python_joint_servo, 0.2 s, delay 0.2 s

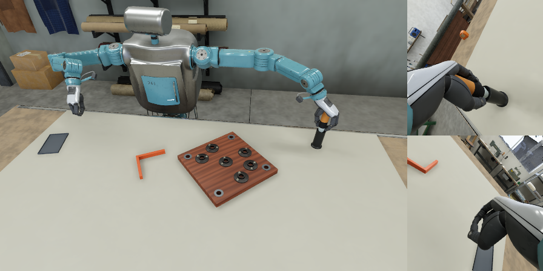R joints 92 75 -64 132 69 -76 48, 496 -279 904, 1 0 -100, 98 17 1, 0, tips 18 41 105, 20 52 108, 7 44 64. L joints 55 93 -38 55 71 -60 27, 396 823 873, -8 4 -100, -51 -86 0, 21, tips 15 -23 124, 24 -62 125, 6 -57 125. Torso joints 156. Base. Camera 1351 481 1550, -76 -16 -63, -18 98 -3
right.servo_j([1.606, 1.311, -1.119, 2.306, 1.199, -1.323, 0.829])
right.gripper.move(0.000)
right.move_thumb(0.018, 0.041, 0.105)
right.move_index(0.020, 0.052, 0.108)
right.move_middle(0.007, 0.044, 0.064)
left.servo_j([0.953, 1.615, -0.667, 0.954, 1.240, -1.043, 0.463])
left.gripper.move(0.021)
left.move_thumb(0.015, -0.023, 0.124)
left.move_index(0.024, -0.062, 0.125)
left.move_middle(0.006, -0.057, 0.125)
torso.move(0.156)
base.move(0.000, 0.000, 0.000)

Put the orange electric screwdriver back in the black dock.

right.servo_j([1.606, 1.312, -1.119, 2.306, 1.198, -1.321, 0.829])
right.move_thumb(0.018, 0.043, 0.104)
right.move_index(0.019, 0.050, 0.106)
left.servo_j([0.939, 1.616, -0.685, 0.956, 1.252, -1.018, 0.475])
left.gripper.move(0.006)
left.move_thumb(0.015, -0.033, 0.122)
left.move_index(0.023, -0.056, 0.123)
left.move_middle(0.006, -0.053, 0.123)
